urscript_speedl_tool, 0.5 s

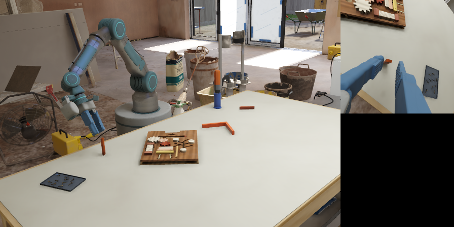R -355 599 1481, 43 83 -37, -37 -21 -90, 34. Base. Camera 713, -2 34 94, 100 5 0

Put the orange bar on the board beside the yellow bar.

speedl(in_tool([0.027, 0.001, 0.006, 0.06, -0.67, -0.20]), a=5)
rq_move(159)
set_base([0.000, 0.000, 0.000])
